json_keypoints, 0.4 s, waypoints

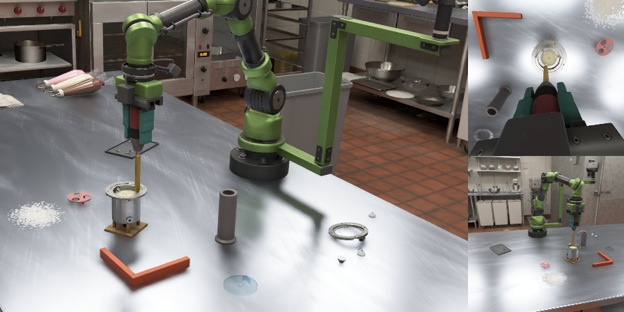R 461 139 221, 1 0 -100, 27 -96 0, 35. Camera 1037 1230 657, -57 -74 -36, -81 59 6
{"arm": {"points": [459.6, 139.6, 340.5, 453.4, 166.1, 220.4, 468.3, 112.7, 220.7]}}

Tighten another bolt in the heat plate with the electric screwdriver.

{"arm": {"points": [458.7, 139.3, 330.0, 453.6, 160.9, 209.9, 465.7, 117.1, 210.1]}}
